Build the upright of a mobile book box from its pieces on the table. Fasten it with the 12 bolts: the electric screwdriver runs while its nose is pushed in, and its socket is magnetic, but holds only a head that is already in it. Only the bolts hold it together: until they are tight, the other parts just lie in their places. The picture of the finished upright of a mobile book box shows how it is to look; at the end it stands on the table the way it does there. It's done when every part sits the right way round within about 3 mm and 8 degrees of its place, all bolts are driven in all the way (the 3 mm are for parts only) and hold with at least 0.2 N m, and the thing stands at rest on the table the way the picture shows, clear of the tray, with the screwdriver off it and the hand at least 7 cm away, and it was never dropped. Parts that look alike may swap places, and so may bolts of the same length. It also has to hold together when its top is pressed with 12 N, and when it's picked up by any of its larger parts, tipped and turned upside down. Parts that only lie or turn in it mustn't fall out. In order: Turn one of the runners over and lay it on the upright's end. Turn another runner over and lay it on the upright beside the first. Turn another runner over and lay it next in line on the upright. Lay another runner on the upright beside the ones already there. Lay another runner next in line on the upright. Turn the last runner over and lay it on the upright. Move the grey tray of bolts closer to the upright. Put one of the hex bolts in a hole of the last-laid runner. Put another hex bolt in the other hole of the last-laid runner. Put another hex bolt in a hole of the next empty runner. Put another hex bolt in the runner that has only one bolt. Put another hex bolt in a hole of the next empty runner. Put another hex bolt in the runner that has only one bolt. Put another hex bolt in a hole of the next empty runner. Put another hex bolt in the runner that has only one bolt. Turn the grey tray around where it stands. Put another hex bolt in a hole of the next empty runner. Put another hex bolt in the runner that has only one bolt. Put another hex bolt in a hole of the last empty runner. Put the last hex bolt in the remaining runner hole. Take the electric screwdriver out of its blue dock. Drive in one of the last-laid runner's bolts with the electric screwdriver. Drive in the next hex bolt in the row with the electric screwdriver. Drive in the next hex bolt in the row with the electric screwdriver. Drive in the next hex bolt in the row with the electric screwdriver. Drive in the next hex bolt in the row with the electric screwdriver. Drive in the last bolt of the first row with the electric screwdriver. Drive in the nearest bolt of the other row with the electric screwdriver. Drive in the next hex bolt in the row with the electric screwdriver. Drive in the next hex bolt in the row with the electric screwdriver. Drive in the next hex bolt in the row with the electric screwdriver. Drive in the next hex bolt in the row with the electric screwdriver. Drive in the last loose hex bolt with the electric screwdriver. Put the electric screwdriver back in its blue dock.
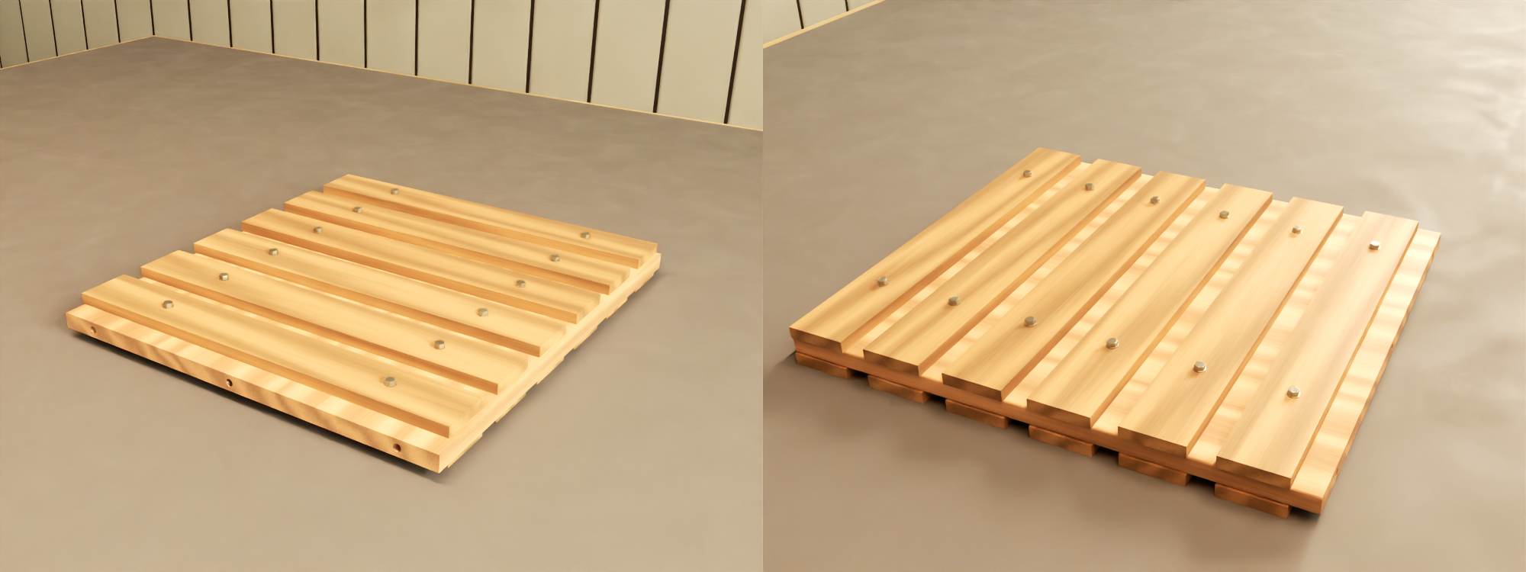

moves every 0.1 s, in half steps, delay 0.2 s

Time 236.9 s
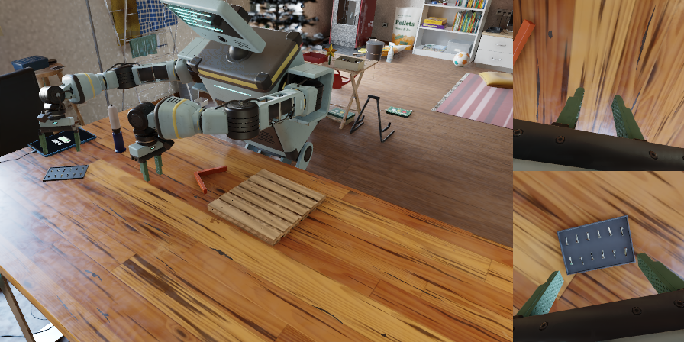C532 R314681582506595470401500483110e363629655 L417670523500600501437500422041e492610505

hold
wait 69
Re498490502
Re498480502
Re498476502
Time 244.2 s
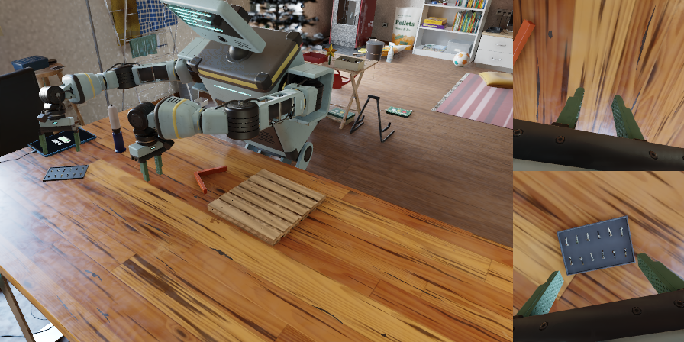C532 R314681582505595470401500483110e363628655 L417670523500600501437500422041e492610505

Re498476502
Re498478502
R500500500e498478502
Re498478500
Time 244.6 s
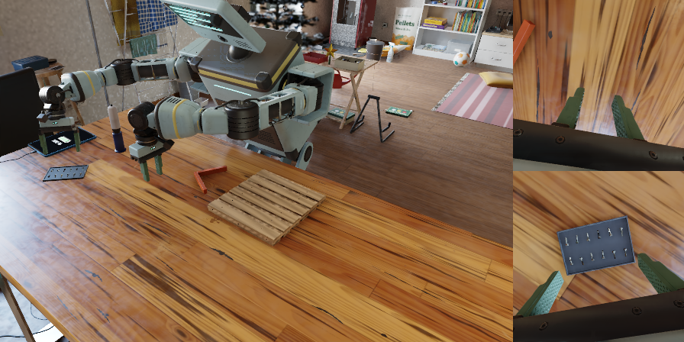C532 R314681582505595470401500483110e362623656 L417670523500600501437500422041e492610505

Re498478498
Re498476498
Re498478498
Re499478496
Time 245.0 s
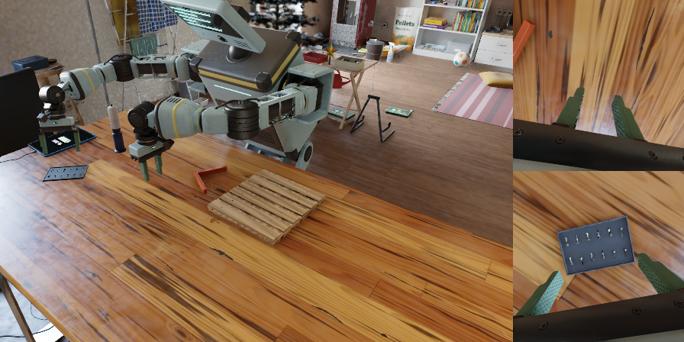C532 R314681582505595470401500483110e362618655 L417670523500600500437500422041e492610505

Re499478496
Re499478494
Re501480494
Re501476492
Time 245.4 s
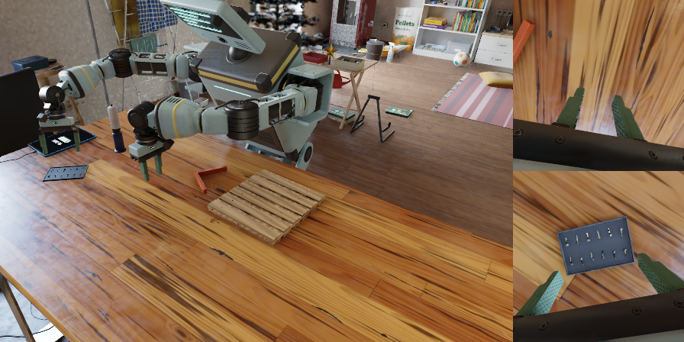C532 R314681582505595470401500484110e362614655 L417670523500600500437500422041e492611505

Le500506498
Re498494498
hold
hold
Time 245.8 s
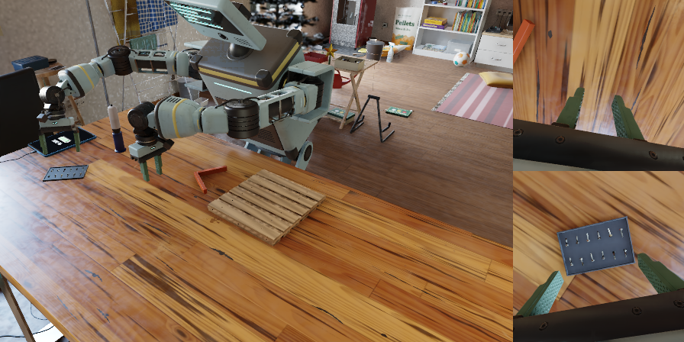C532 R314682582506595471401501484110e362612654 L417671523500600501437501422041e492611505

hold
hold
hold
hold
hold
